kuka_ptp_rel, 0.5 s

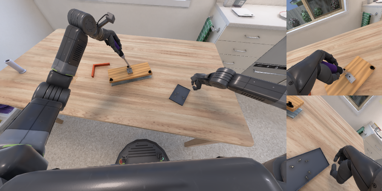R joints 76 75 -90 116 44 -55 63, 471 -353 57, 0 1 -100, 99 -12 0, 1, tips 17 36 106, 18 59 108, 7 44 74, -10 40 66, -21 39 60. L joints 69 21 -35 80 47 -81 35, 647 106 221, 1 -34 -94, -100 8 -4, 22, tips 15 -25 124, 24 -61 125, 6 -64 125, -10 -42 57, -22 -41 51. Torso joints 243. Base. Head -3 53. Camera 108 -6 557, 53 -3 -85, -6 -100 0

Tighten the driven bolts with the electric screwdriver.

R: GRIP(0.8)
L: PTP_REL {A1 6.81, A2 -5.13, A3 -8.13, A4 -2.48, A5 -7.07, A6 -9.17, A7 2.43}
L: GRIP(7.4)
